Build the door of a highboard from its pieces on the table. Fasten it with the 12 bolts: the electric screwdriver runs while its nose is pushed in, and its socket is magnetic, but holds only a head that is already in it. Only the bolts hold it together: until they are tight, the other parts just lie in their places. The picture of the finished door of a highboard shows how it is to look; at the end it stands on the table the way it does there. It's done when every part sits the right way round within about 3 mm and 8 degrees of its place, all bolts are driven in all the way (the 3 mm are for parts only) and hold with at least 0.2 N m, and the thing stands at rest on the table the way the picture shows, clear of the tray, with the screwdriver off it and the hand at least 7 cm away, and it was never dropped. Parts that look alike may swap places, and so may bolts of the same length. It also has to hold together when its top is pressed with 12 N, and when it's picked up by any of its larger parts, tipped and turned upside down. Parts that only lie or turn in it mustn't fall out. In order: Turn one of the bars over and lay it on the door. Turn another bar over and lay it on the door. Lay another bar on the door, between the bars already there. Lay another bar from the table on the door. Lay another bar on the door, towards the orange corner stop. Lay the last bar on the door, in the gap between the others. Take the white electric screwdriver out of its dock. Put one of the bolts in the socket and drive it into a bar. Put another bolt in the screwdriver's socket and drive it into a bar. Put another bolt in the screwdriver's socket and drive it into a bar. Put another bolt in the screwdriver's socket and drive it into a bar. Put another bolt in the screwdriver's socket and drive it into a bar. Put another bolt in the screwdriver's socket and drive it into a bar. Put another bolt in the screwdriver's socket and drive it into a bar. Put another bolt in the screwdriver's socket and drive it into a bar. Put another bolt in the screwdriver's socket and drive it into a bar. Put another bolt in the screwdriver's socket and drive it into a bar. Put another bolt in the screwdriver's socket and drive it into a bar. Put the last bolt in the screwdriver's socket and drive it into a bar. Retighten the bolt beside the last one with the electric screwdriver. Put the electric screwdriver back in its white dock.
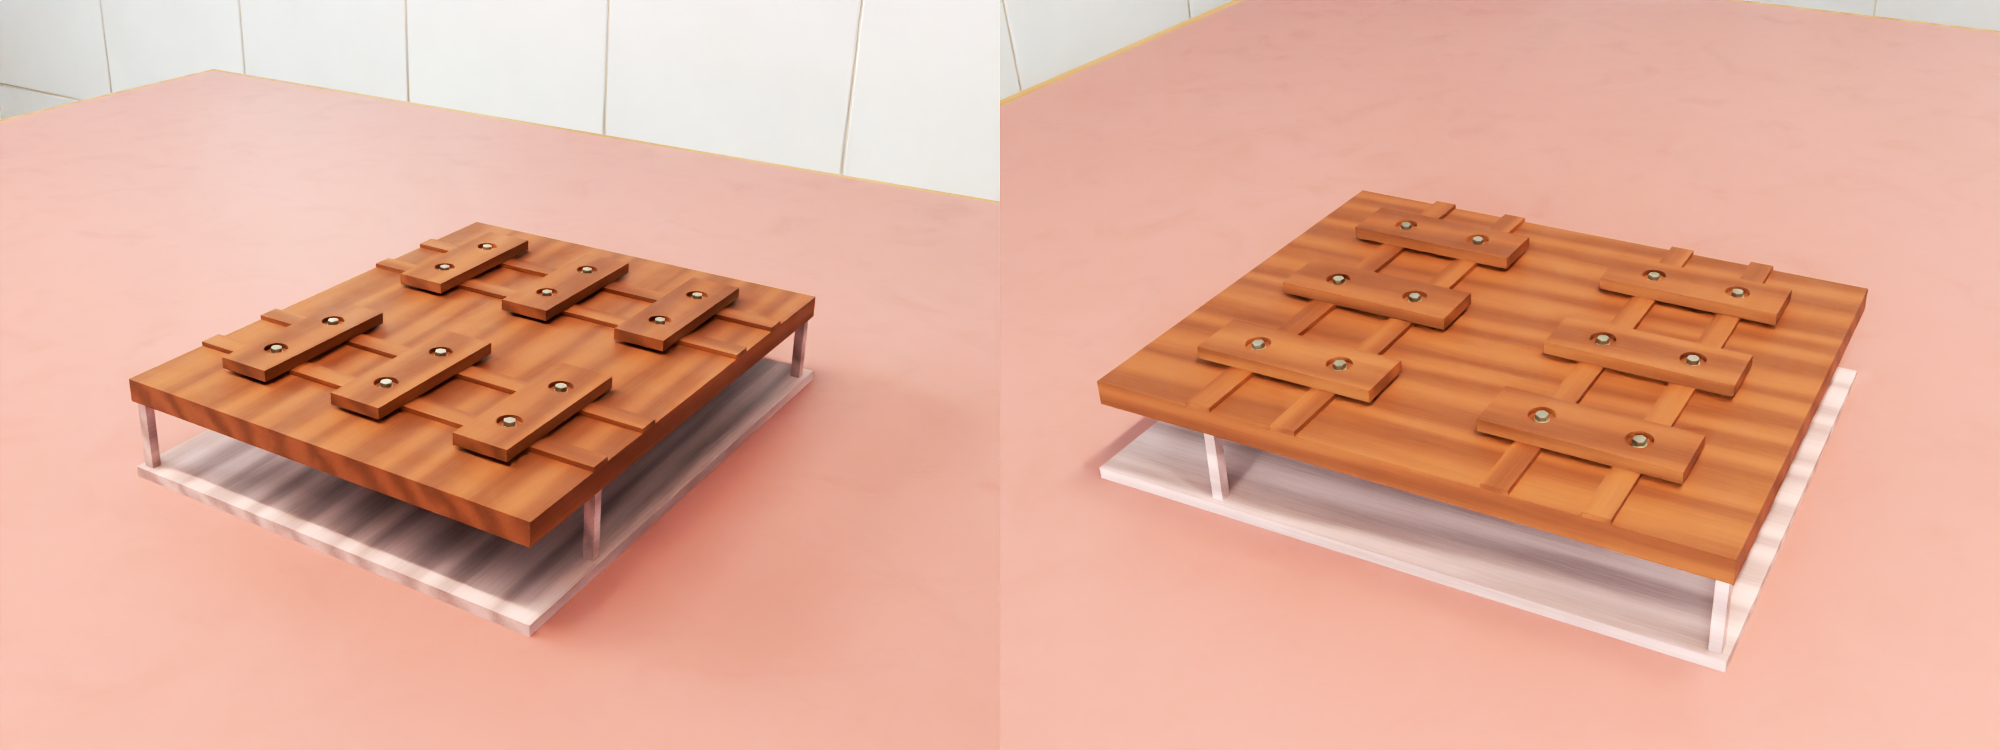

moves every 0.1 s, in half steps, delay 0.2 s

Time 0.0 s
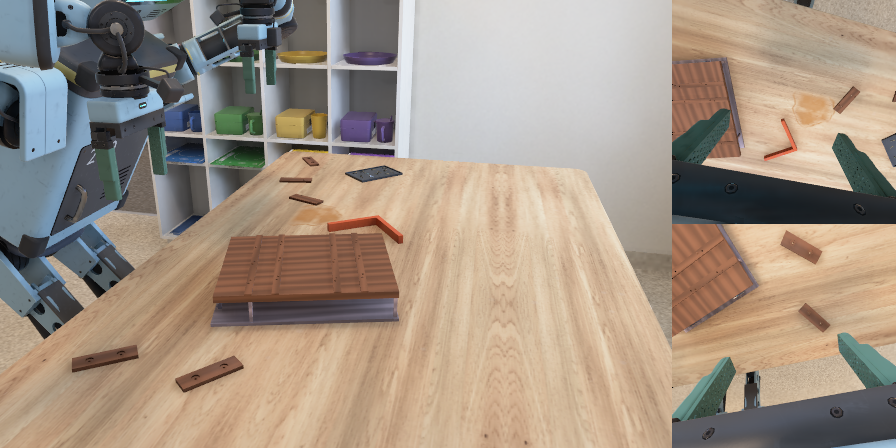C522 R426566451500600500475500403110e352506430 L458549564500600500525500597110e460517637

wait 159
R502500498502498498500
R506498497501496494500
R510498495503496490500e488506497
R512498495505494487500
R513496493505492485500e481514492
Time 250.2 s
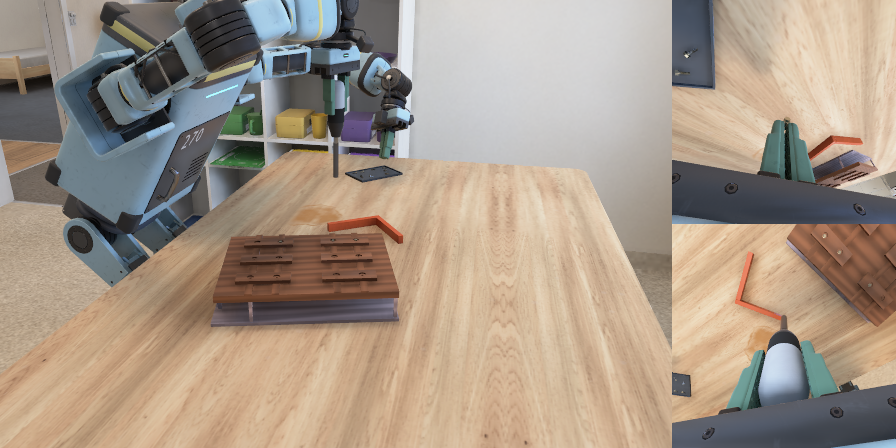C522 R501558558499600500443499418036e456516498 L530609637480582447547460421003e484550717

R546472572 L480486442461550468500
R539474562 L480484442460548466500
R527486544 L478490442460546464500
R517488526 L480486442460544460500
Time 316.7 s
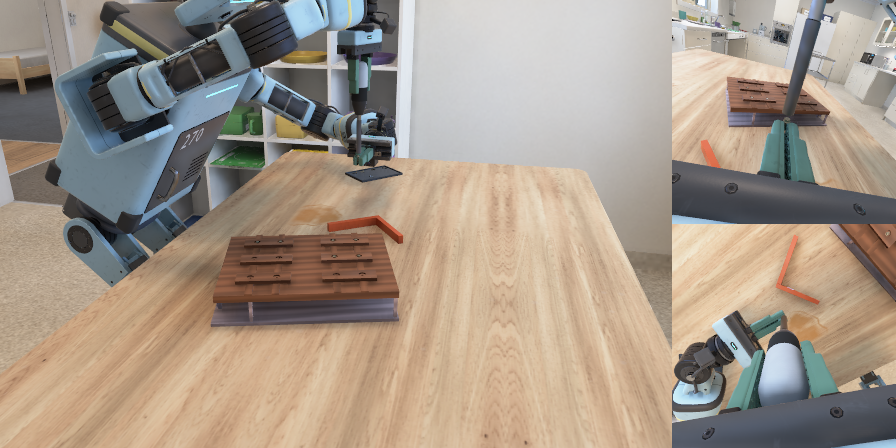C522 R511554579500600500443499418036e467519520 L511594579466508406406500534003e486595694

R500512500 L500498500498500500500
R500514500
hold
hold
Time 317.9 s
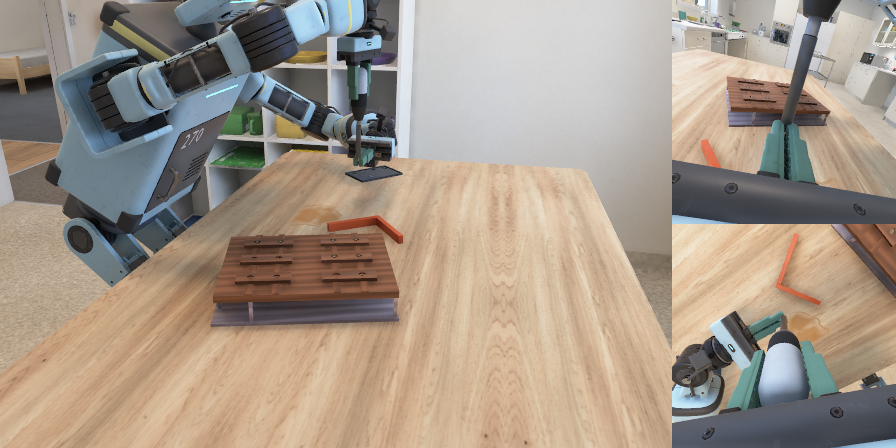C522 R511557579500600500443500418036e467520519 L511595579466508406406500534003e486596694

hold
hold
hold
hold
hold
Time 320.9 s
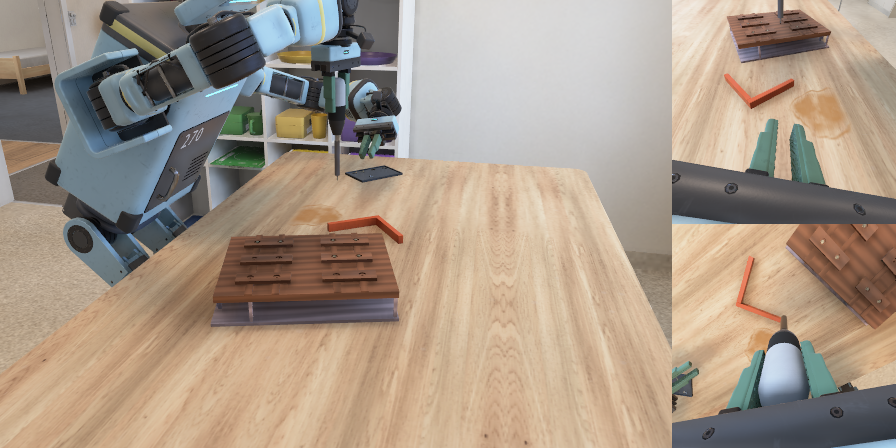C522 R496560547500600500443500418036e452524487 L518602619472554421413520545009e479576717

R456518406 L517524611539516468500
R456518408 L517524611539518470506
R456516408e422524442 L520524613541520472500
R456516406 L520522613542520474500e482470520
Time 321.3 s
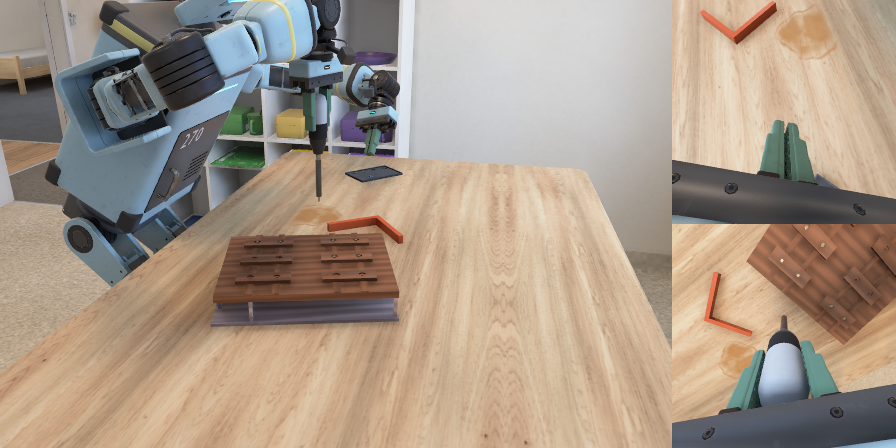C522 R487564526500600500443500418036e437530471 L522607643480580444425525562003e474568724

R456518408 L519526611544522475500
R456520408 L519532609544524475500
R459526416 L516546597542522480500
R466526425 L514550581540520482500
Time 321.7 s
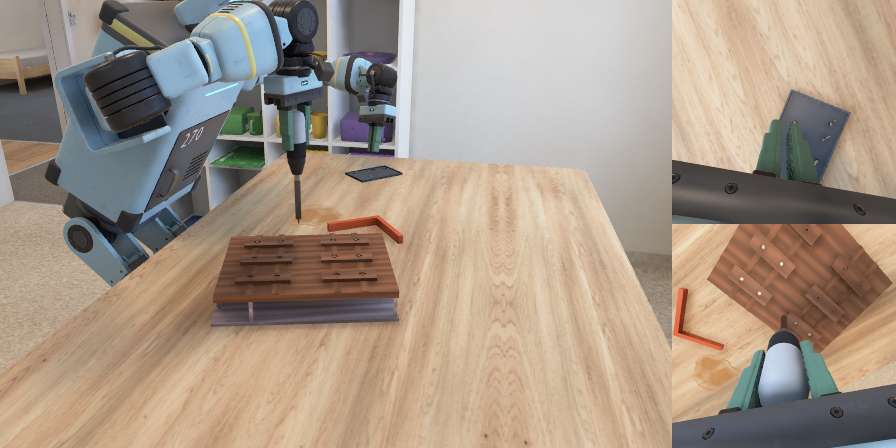C522 R477569505500600500443500418036e419536460 L526613668491596475441515580007e469563728

R476524446 L512546557531516487500
R487516467 L507534531519512492500
R492508485 L503518514510506495500
hold
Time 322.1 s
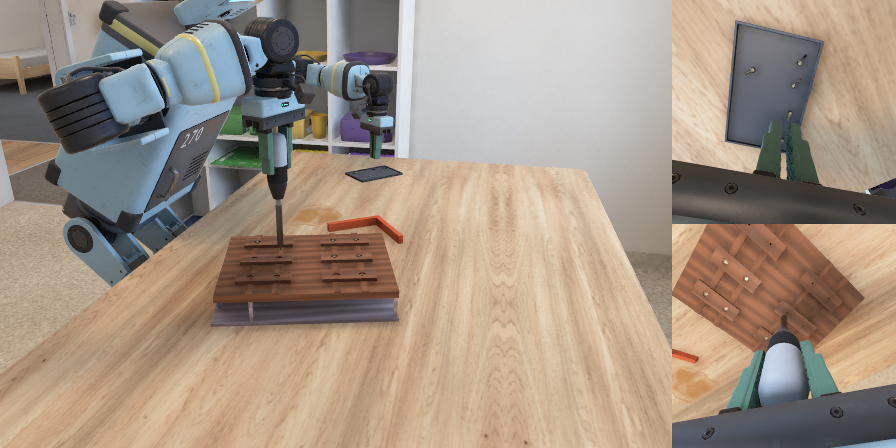C522 R472574492500600500443500418036e407541456 L528622681499600498453501588007e468563729

L500502500502500500500
hold
L500500500
hold
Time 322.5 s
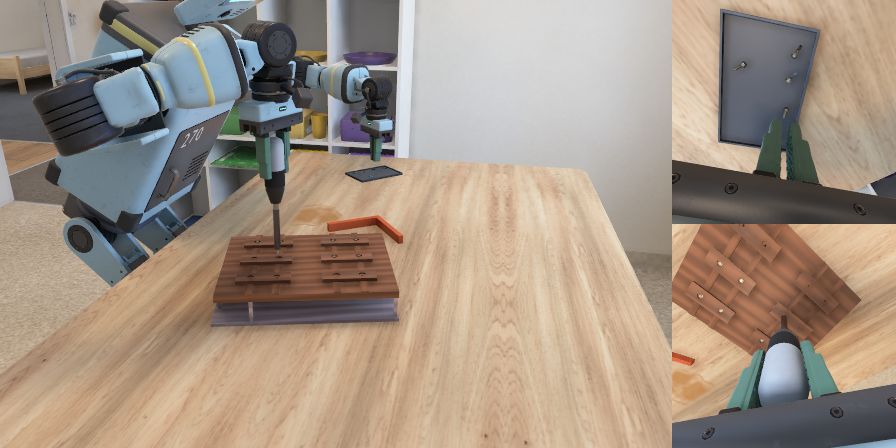C522 R471575492499600500443500418036e407541456 L529623682500600500453500588007e468563729

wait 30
R500502500
R502508500
R500510500
R500510500
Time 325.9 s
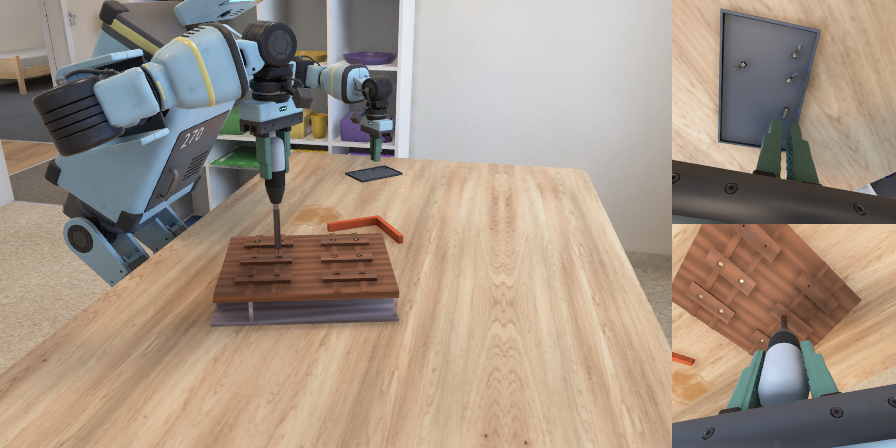C522 R471575492500600500443500418036e407542456 L529623682500600500453500588007e468563729

R500512500
R500512500
R500510500
R500510500
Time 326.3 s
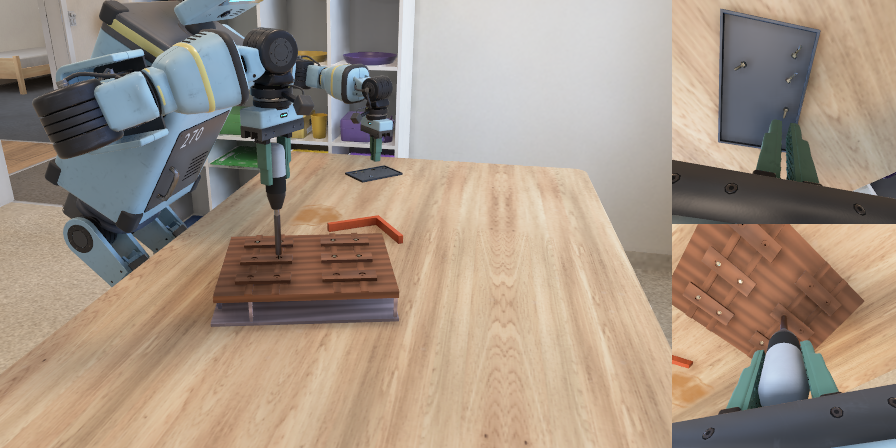C522 R472578492499600500443500418036e406543456 L529623682500600500453500588007e468563729

R500512500
R500508500
hold
hold
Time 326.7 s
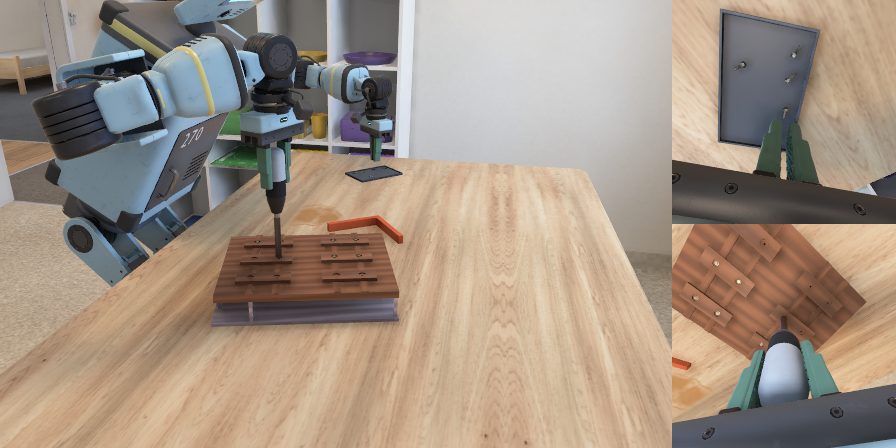C522 R472579492500600500443500418036e406543456 L528623682500600500453500588007e468563729

Re508534499
R500510500
L500506500
L504516500
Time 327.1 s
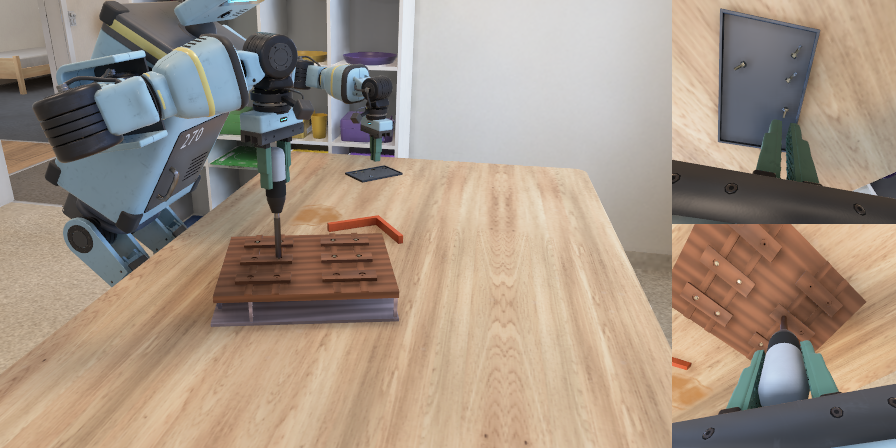C522 R472580492500600500443499418036e407547456 L528624682500600500453499588007e468565729

L502530498
R500510500 L502528498
L502522500
R500510500 L500514500
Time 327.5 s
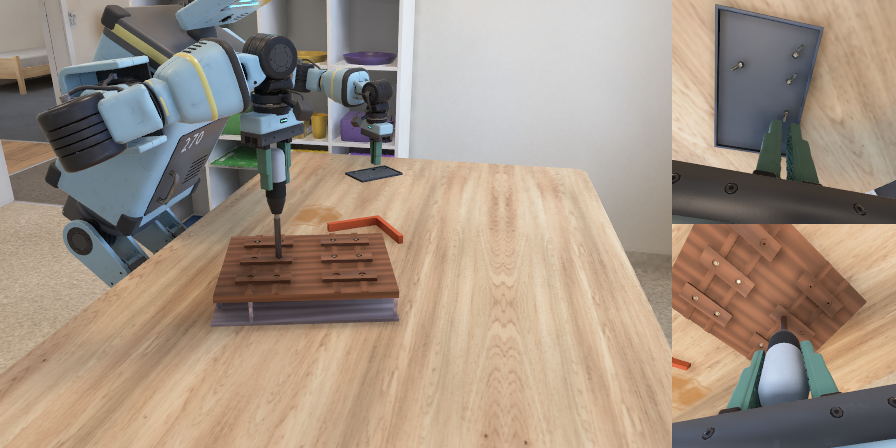C522 R472580492500600500443499418036e407547456 L529627682500600500453500588007e468567729

R500510500 L500506500
R500512500
hold
hold
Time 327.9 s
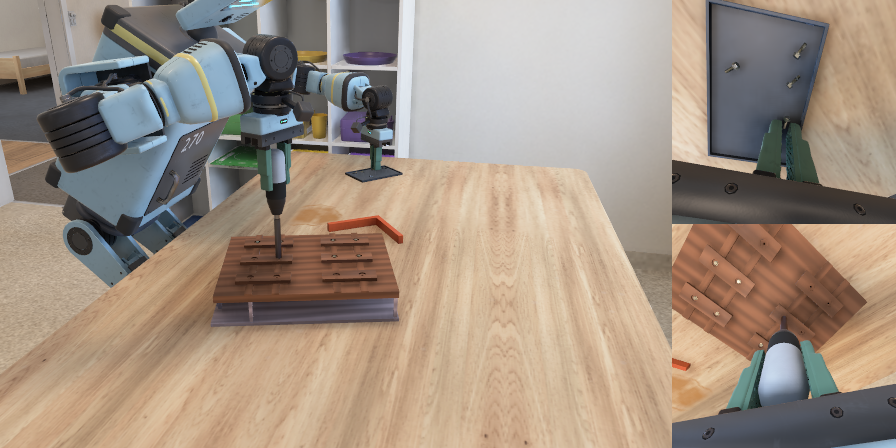C522 R471580492500600500443499418036e407547456 L529630682500600500453500588007e468567729

hold
hold
hold
hold
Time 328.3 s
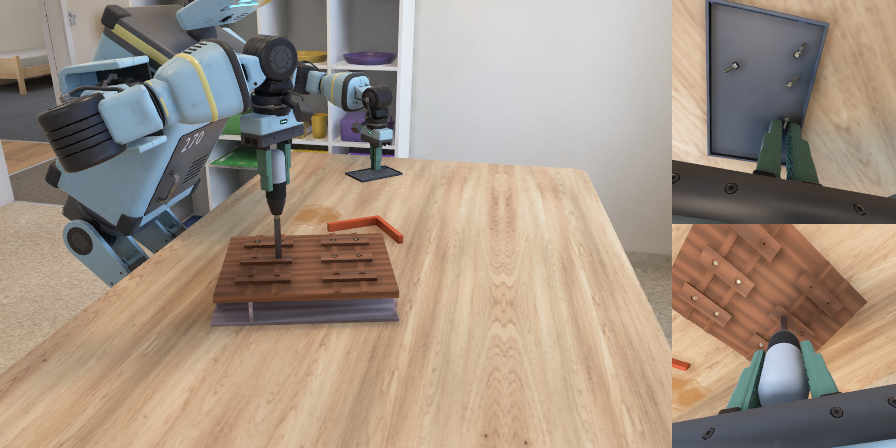C522 R471580492500600499443499418036e407547456 L529630682500600500453500588007e468567729

R500512500
hold
hold
hold
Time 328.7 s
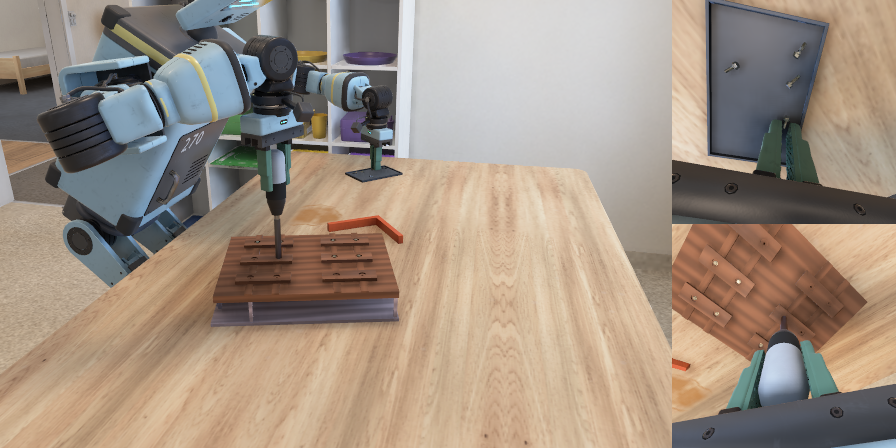C522 R471580492500600499443499418036e407547456 L529630682500600500453500588007e468567729

hold
hold
R500512500
hold
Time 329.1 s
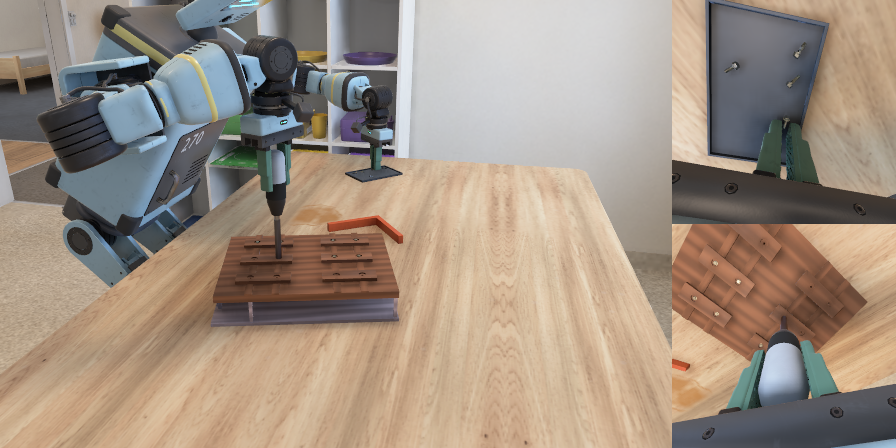C522 R471580492500600499443499418036e407547456 L529630682500600500453500588007e468567729

hold
hold
hold
hold
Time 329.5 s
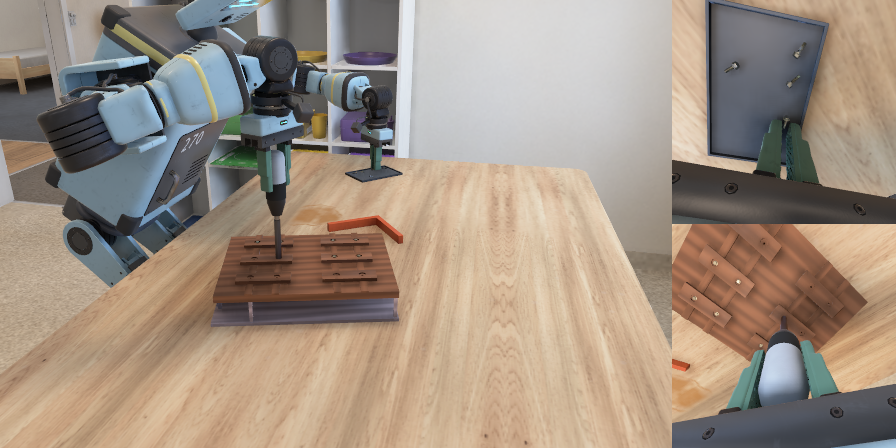C522 R471581492500600499443499418036e407547456 L529630682500600500453500588007e468567729

hold
R500512500
hold
hold
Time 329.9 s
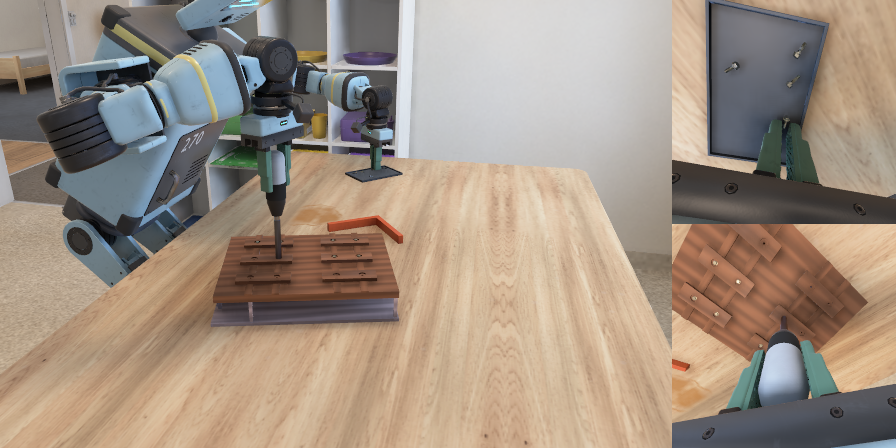C522 R471581492500600499443499418036e407547456 L529630682500600500453500588007e468567729

L502502498
L502504498
L500506500
L500504500
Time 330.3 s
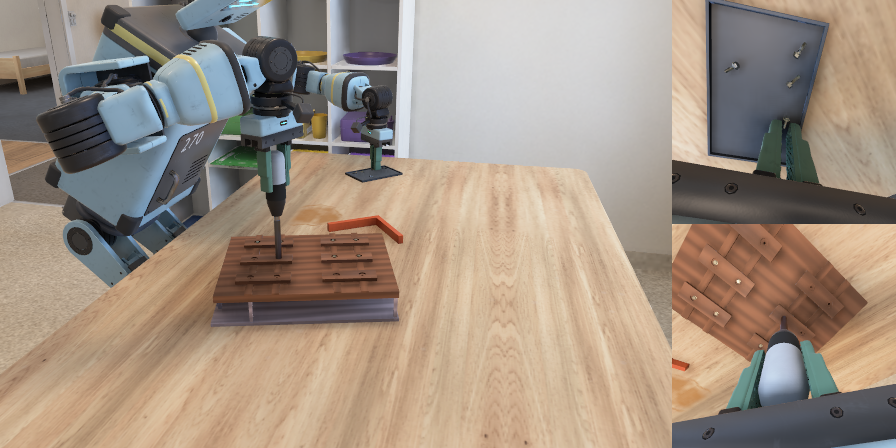C522 R471581492500600499443499418036e407547456 L529630682500600500453500588007e469567729

hold
L500502500500500500493
hold
hold
hold
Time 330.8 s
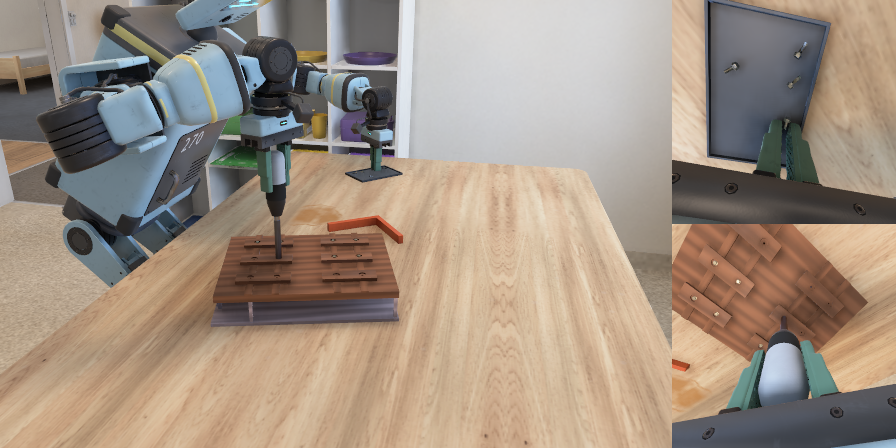C522 R471581492500600499443499418036e407547456 L529631682500600500453500588002e468567729

hold
hold
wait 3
L502502500500500500509
hold
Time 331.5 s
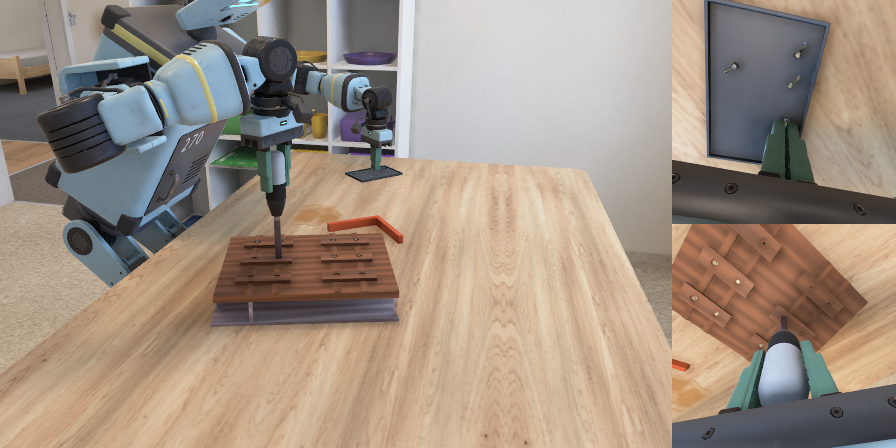C522 R471581492500600499443499418036e407547456 L529631682500600500453500588002e468567729

hold
hold
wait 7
R500508500 L500494500
R500502500 L500480500
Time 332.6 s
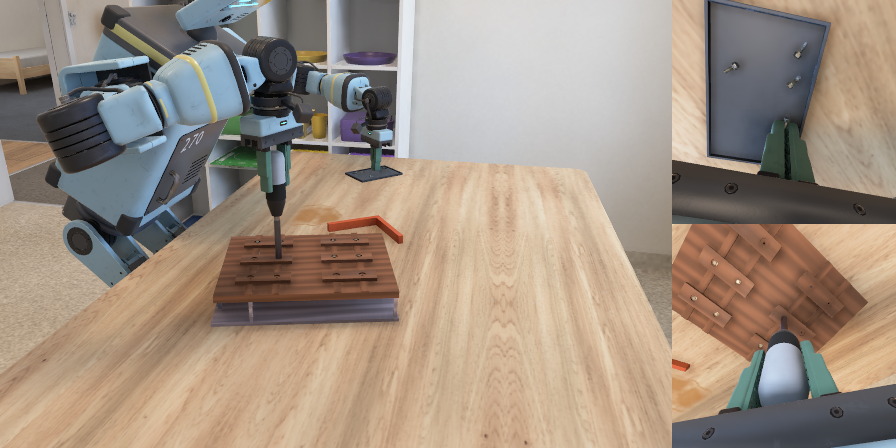C522 R471581492500600499443499418036e407547456 L529631682500600500453500588003e468567729

R500492500 L499462490494498503500
R502482500 L498448478486494505500
R507476511 L491442455477486510500
R515468531 L484440425464480518500
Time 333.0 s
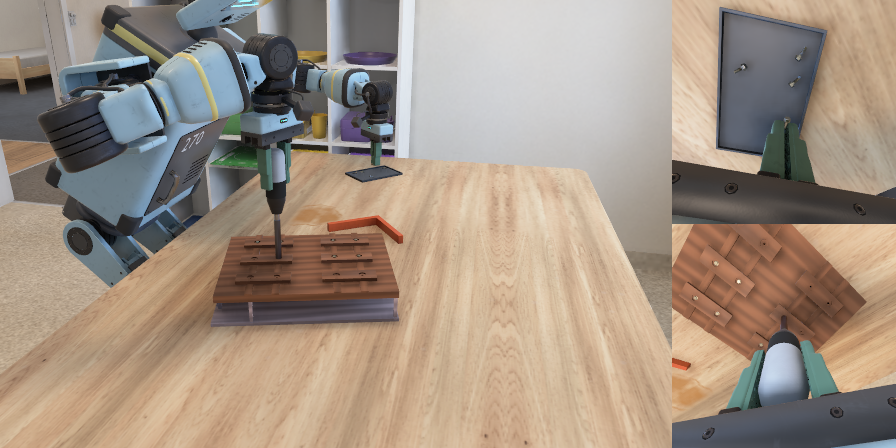C522 R472579492499600500443499418036e408547456 L529623680498600495451503587003e468566729

R526470554 L482448403458478522500
R536474573 L481462391456478523500
R543474586e578462532 L478472384458478524500
R546472592e577452540 L478476384460480526500
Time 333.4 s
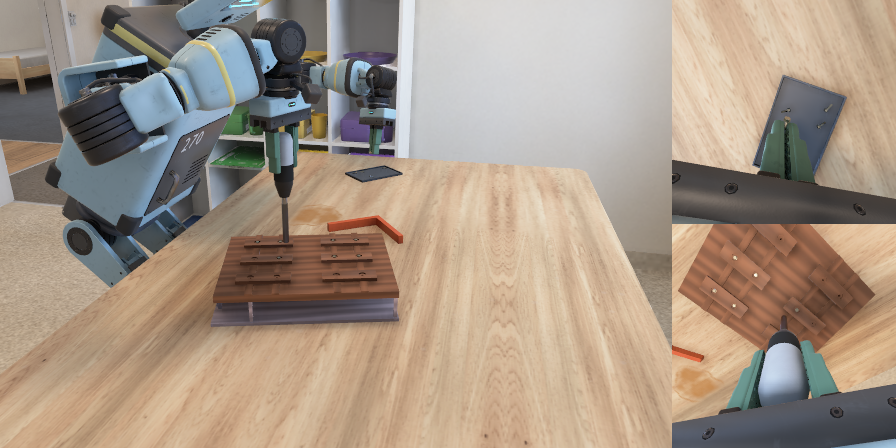C522 R477573502499600500443499418036e419544459 L525612660487593466436519575003e472567727

R546472592e573446547 L478478386460482526500e524524475
R544474592e570450551 L478478386461482528500
R543470590 L480476383461482528500
R543476588 L478482384463484530500
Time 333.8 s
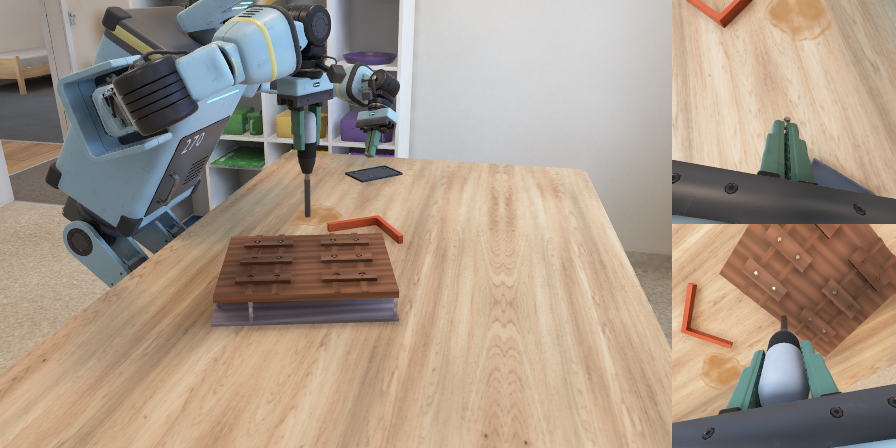C522 R487567523500600500443499418036e436532469 L520606634477575438422524558003e477572721

R545470590e565468568 L480476385463486532500
R543472590 L480476387463488534500
R543472590 L481476389463488534500
R546472592 L481476391463490534500e515552446
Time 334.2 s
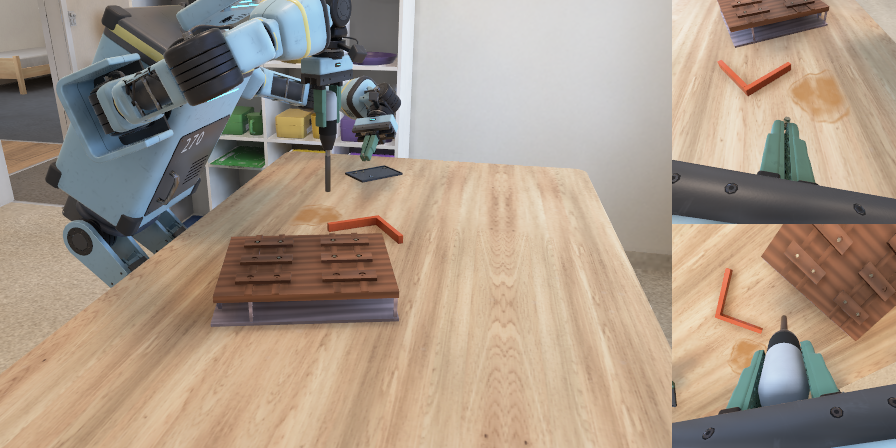C522 R496561543499600499443499418036e451526485 L516601609469548418412517543003e482583712

R546472592 L481476397465492532500
R545474590 L482478405469494529500
R543476586 L486484423476496525500
R538476579e525480586 L491490449484498518500
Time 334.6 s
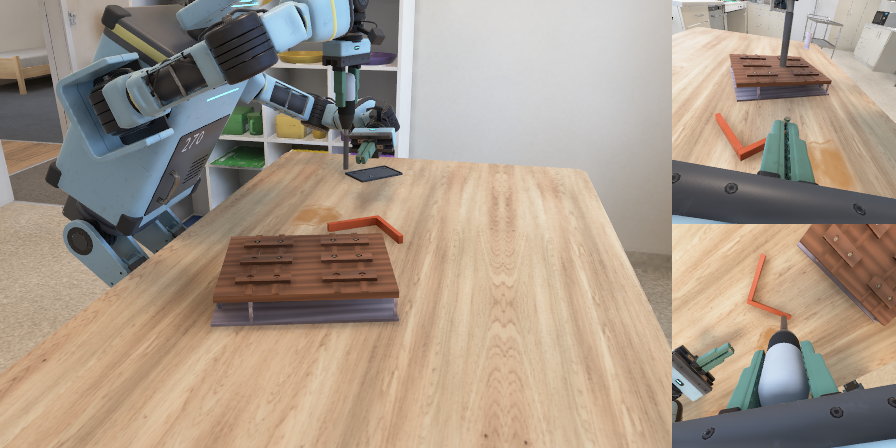C522 R506556563499600500443499418036e462521504 L512596586466518408406505535003e485594699

R530480561 L495496474491498509500
R520488540
R510494519
L500500498
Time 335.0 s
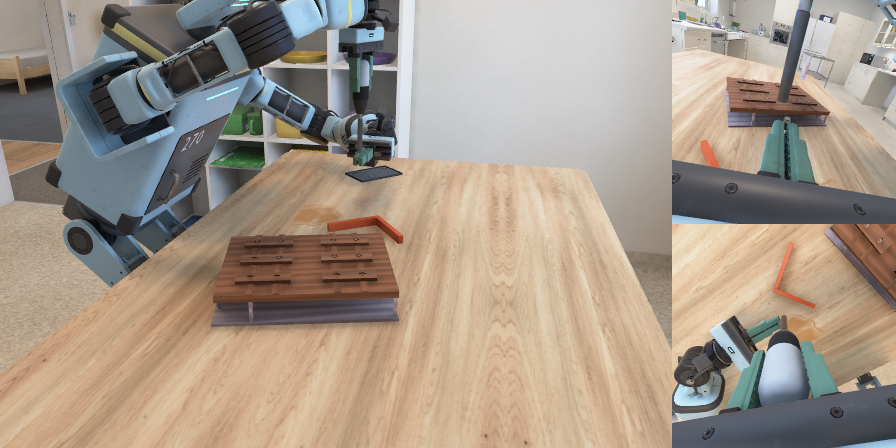C522 R513552577499600500443499418036e466519520 L511594579466507406406499534003e485599693

hold
hold
hold
hold
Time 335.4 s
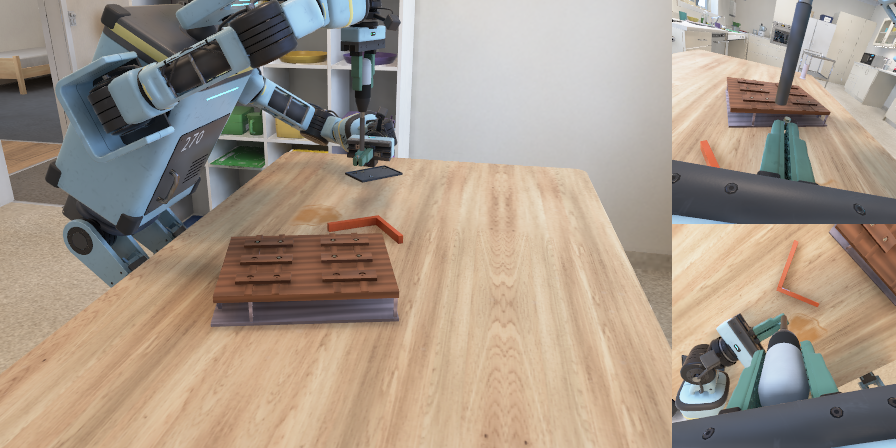C522 R513552578500600500443500418036e466518521 L511594579466507406406500534003e485599693

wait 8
R496500502
R492504505
R490506505
R490506505
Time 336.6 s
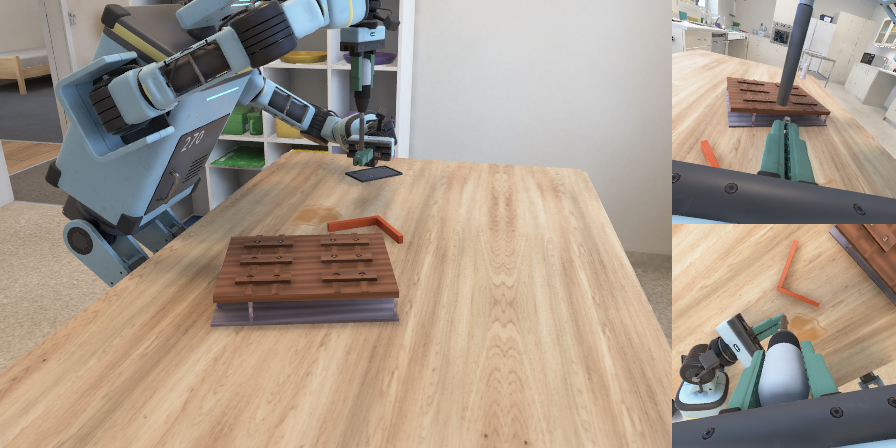C522 R513552578500600500443500418036e466519521 L511594579466508406406500534003e485599693

R492506505
R496510502
R500512500
R500512500
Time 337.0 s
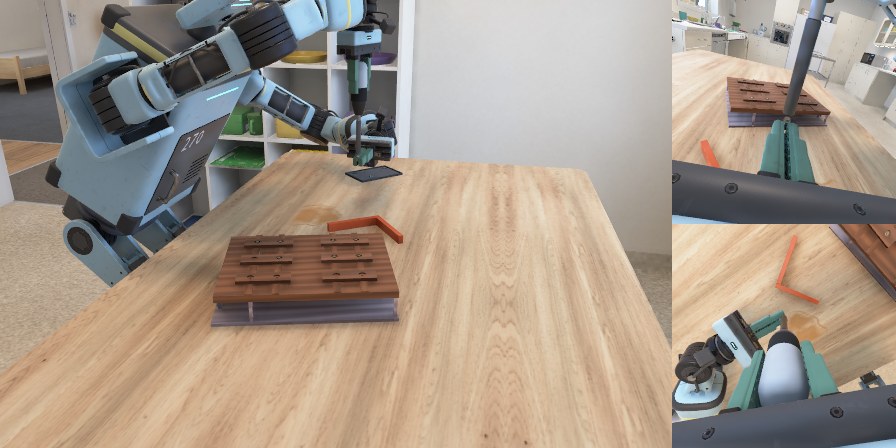C522 R511554579500600500443500418036e466519520 L511594579466508406406500534003e485599693

R500512500
R500514500
L500494500498500500509
hold
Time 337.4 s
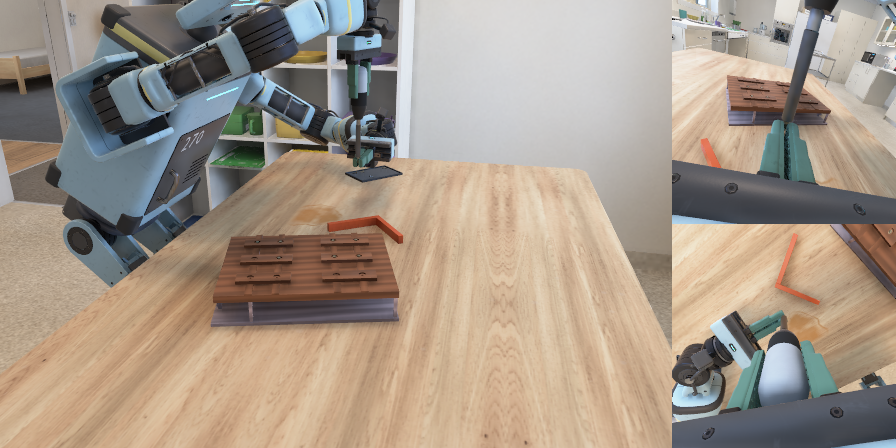C522 R511557579499600500443500418036e467521519 L511595579467508406406500534003e485599693

hold
hold
hold
R500502500
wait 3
